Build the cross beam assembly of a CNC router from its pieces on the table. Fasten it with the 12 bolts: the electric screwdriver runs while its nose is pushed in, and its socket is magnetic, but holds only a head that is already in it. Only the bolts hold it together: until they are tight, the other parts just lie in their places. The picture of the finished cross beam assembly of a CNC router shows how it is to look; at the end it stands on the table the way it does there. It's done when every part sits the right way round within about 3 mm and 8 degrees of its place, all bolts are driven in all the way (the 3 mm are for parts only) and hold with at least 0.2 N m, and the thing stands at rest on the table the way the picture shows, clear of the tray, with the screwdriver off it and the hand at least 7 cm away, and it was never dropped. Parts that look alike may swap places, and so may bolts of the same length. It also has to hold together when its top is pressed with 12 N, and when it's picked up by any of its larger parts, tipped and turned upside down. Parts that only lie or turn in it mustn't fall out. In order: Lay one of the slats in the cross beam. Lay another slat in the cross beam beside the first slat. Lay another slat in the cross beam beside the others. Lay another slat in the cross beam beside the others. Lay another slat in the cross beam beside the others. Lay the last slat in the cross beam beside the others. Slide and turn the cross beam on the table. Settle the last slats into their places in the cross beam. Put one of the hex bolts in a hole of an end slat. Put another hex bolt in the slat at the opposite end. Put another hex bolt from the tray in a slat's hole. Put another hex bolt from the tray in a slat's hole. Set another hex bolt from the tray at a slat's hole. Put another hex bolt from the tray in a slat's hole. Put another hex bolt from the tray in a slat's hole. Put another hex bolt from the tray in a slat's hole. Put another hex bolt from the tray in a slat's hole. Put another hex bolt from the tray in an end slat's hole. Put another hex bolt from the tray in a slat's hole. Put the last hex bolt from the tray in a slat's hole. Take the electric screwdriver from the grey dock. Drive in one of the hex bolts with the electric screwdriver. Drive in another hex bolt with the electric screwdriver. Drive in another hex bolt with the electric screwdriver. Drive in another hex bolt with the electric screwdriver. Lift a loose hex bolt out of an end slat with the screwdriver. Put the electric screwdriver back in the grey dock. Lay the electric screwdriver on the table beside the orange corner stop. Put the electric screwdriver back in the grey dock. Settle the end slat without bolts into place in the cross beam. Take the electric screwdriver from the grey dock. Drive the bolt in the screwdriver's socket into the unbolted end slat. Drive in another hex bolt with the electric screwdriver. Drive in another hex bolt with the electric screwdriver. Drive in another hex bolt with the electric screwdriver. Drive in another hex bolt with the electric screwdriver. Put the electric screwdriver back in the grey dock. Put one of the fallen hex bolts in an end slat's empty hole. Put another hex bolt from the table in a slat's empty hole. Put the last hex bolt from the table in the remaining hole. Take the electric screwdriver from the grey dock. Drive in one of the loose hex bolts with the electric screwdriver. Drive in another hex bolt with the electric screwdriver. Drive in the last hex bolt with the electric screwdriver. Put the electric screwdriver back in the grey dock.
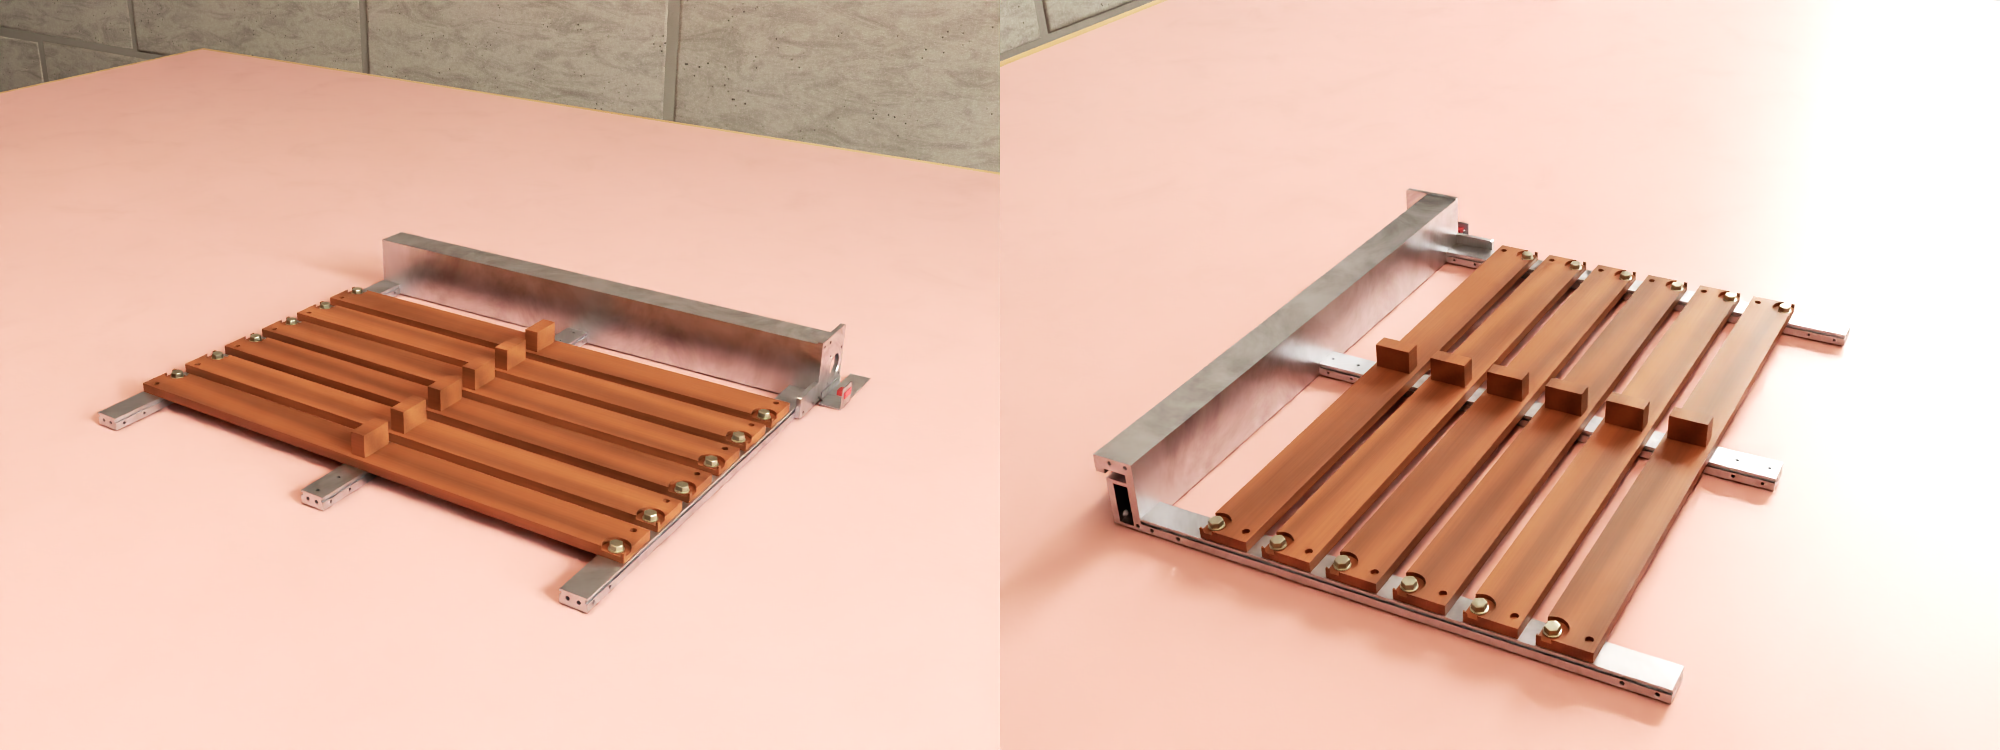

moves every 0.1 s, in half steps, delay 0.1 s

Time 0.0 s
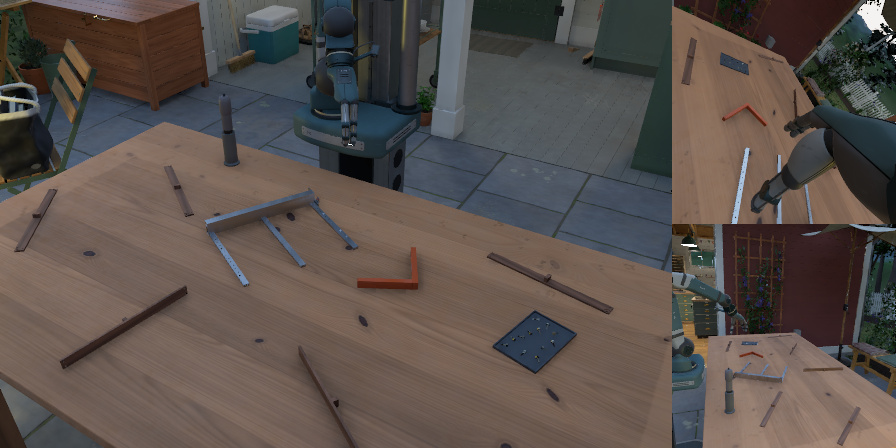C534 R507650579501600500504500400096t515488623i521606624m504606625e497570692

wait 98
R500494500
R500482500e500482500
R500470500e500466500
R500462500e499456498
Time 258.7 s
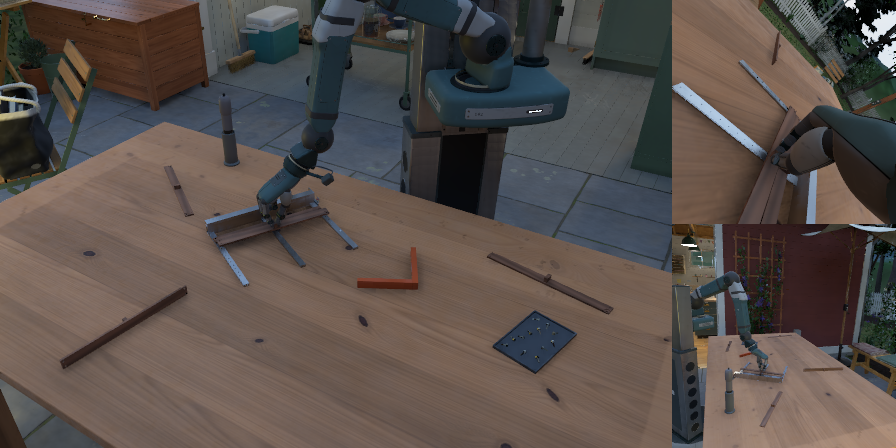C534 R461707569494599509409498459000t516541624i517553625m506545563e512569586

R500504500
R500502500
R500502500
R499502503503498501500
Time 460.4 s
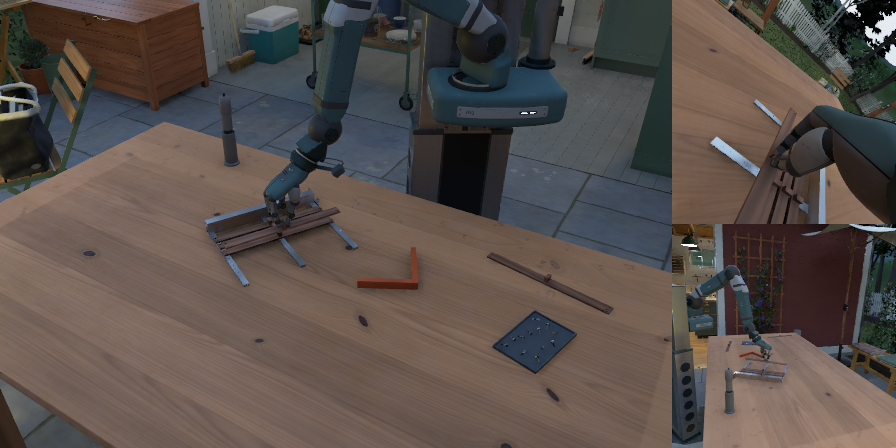C534 R468697553497600502410498456000t515538624i516556626m507545563e519561579

hold
R500502500
hold
hold
hold
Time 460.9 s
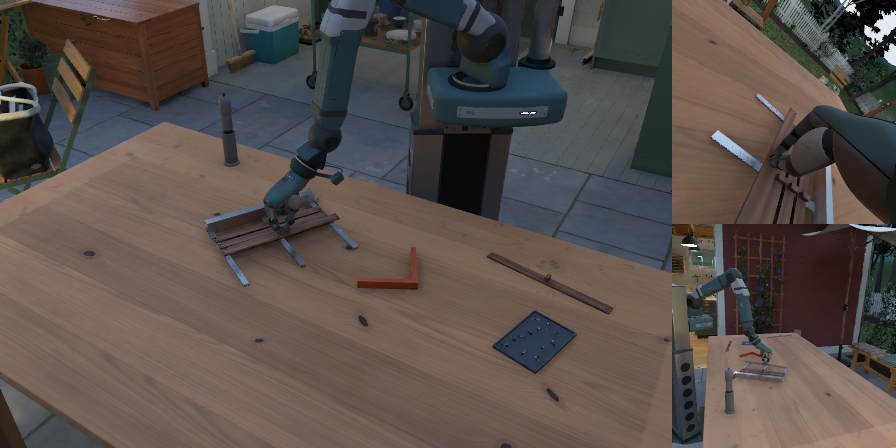C534 R468700554497600502410498456000t515538624i516556626m507545563e517564579

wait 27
Rt502508497
hold
hold
R501502502501498502500
R500510509504496503500t501508498
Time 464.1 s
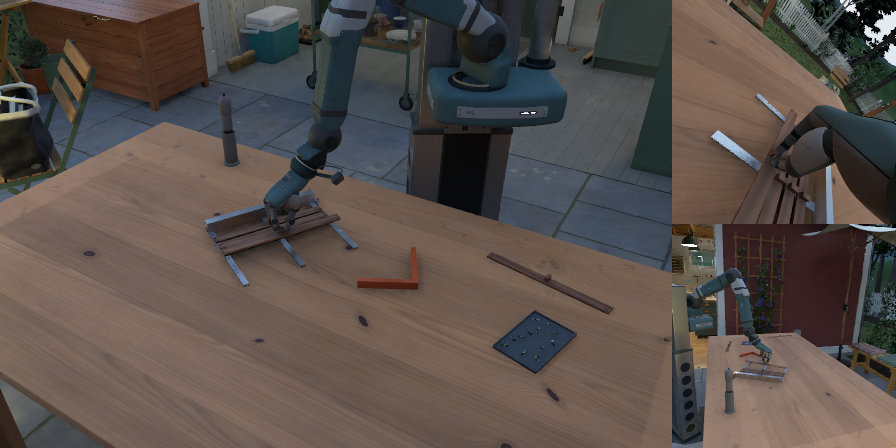C534 R468700554497600502410498456000t516538624i516556626m507545563e517564579

R502520517505494504500
R503524514
R502522508501500502500
R499514503
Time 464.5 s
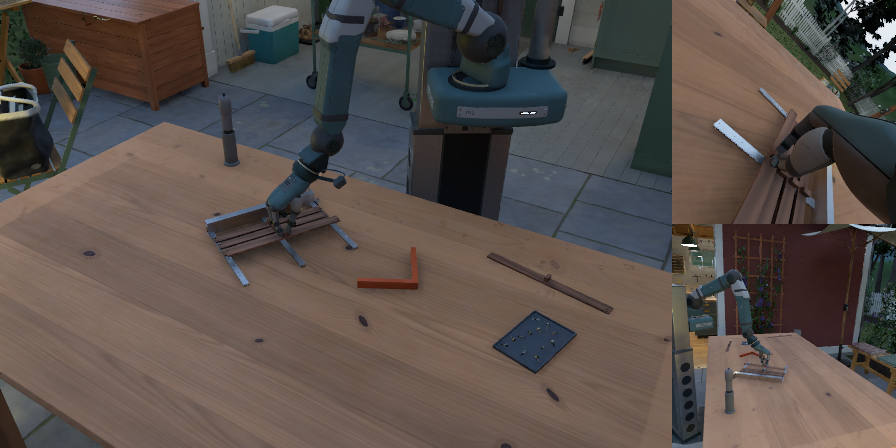C534 R468704556494600504412497453000t516538624i516556626m507545563e515567579

hold
hold
hold
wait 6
Rt500508497
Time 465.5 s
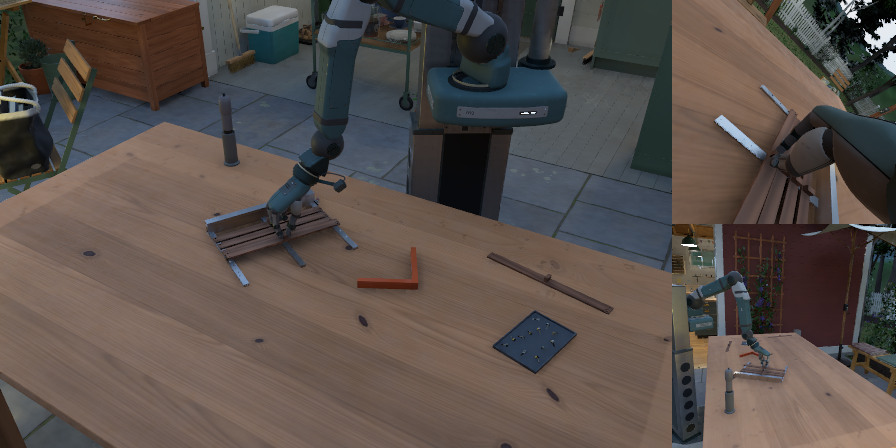C534 R468706556494600504411497454000t516538624i516556626m507545563e514568579

hold
hold
hold
Rt501508498
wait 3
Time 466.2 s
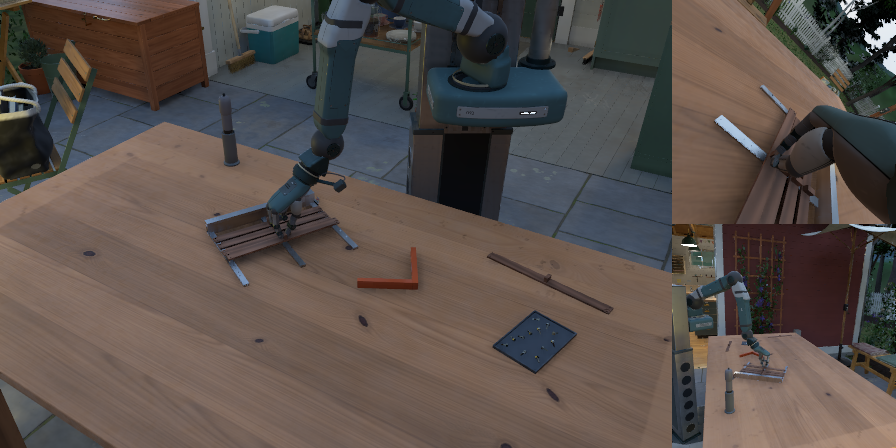C534 R468706556494600504411497454000t515538624i516556626m507545563e514568579

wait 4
R502502499
R503506496
R503508496
R502508499500500500500
hold
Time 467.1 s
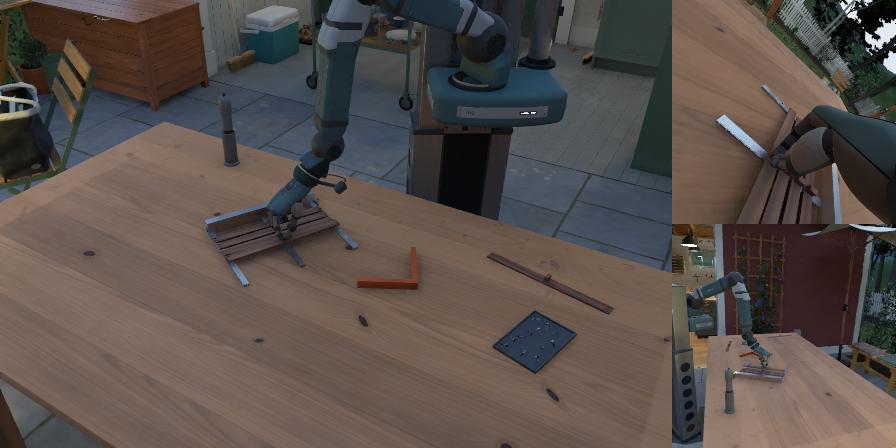C534 R468707556494600504412497454000t515538624i516556626m507545563e514569578

R502502499
R500502500
R498502501501498502500
R497500504
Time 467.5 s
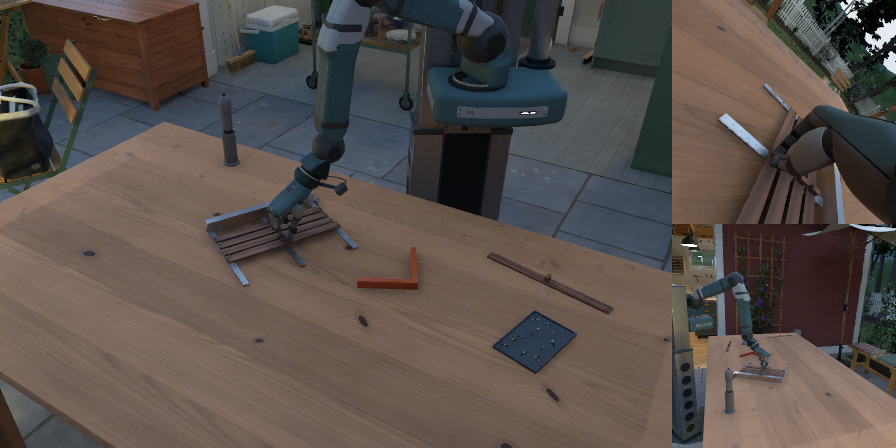C534 R469708556494600504412497453000t515538624i516556626m507545563e513570578

R499500503503498501500
R501500502503498501500
R501502502500498504500
hold
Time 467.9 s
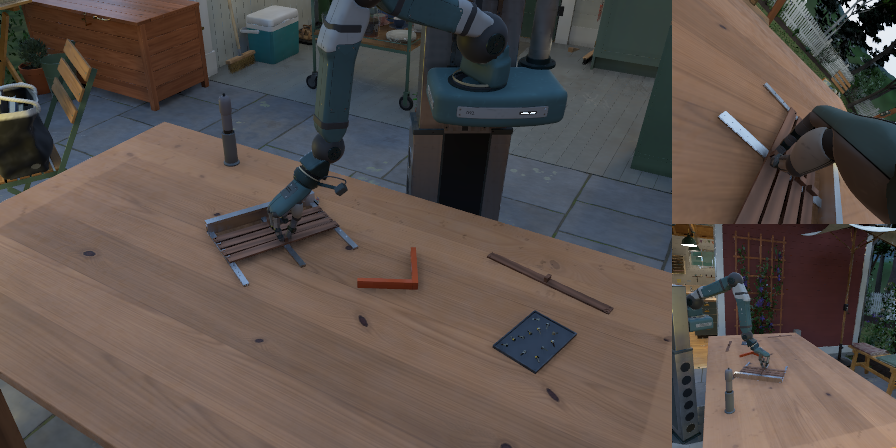C534 R468708557493600505412496452000t515538624i516556626m507545563e513570578

R500504500499500503500
hold
hold
hold
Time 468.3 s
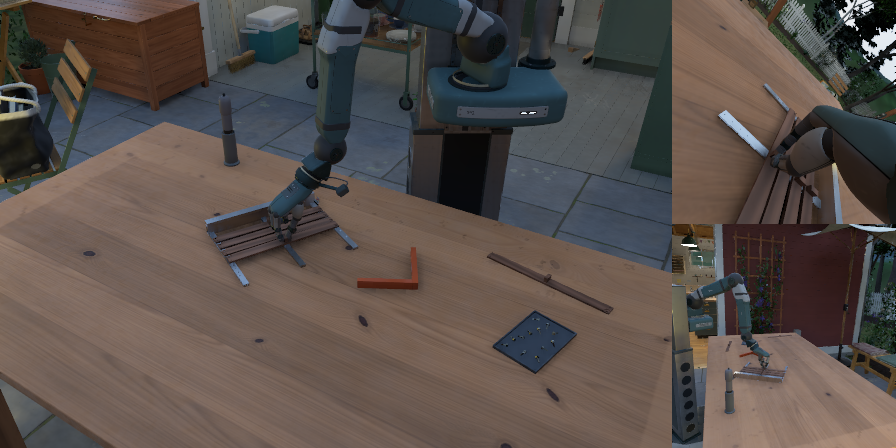C534 R468708557491599505413494452000t515538624i516556626m507545563e513571578

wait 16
Rt502508497
hold
hold
hold
hold
hold
R500500500
R500496500
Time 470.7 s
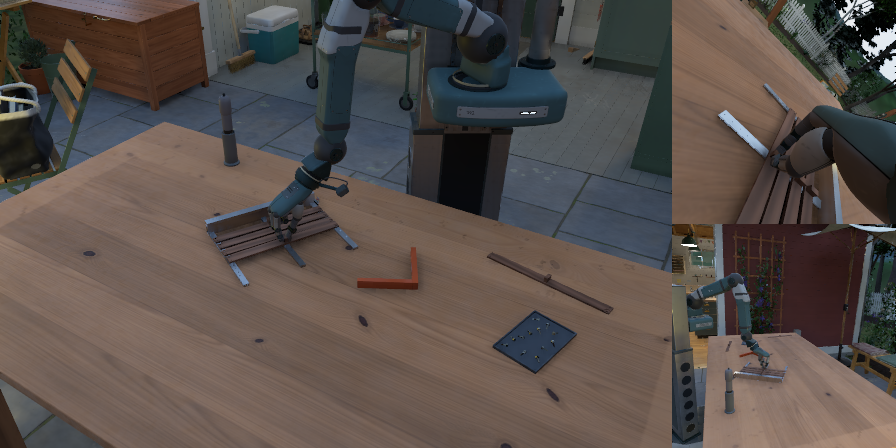C534 R468708557491599505413494452000t515538624i516556626m507545563e513571578

R502492499t501508498
R503488501
R500488500
R500490500499502498500
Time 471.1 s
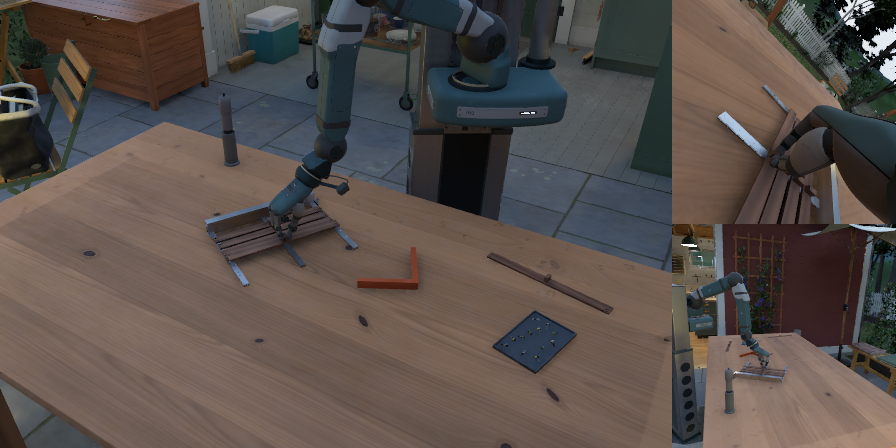C534 R468707557491599505413494452000t516538624i516556626m507545563e514569579

R500494500498502496500
R499496498500502496500
hold
hold
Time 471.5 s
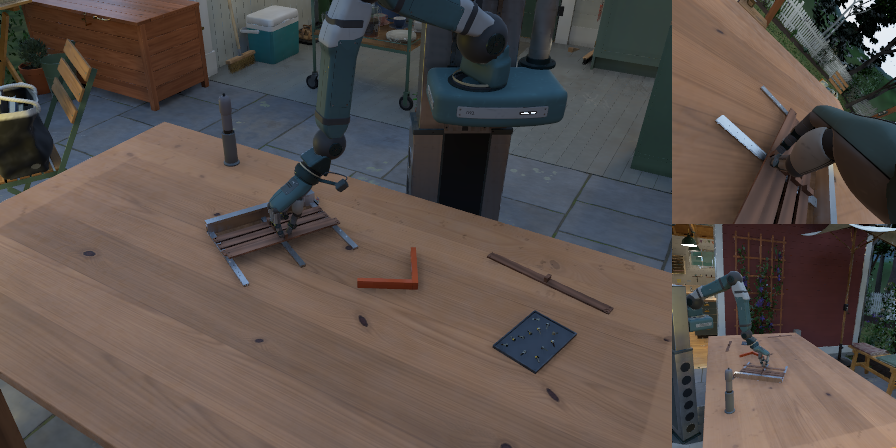C534 R468705556493600504412496453000t516538624i516556626m507545563e514568579

R500500500
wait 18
R498504501
R497510499
R497510499
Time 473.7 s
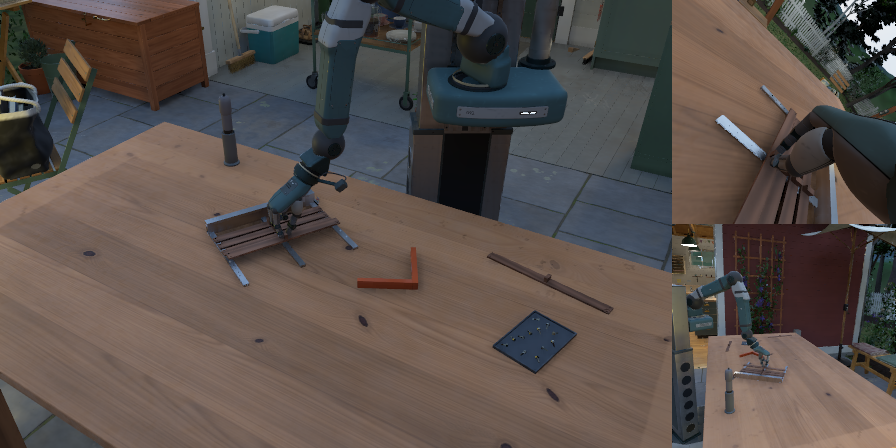C534 R468706556493600504412496453000t516538624i516556626m507545563e514568579

R500508500
R501506502
R501504502
R500502500
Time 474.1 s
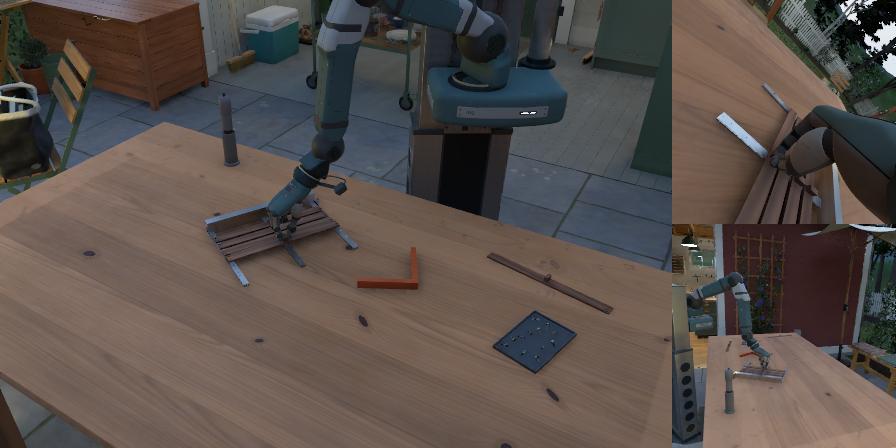C534 R468708557493600505412496453000t516538624i516556626m507545563e513570579

R500502500
hold
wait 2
R501502502499500503500
R503504501
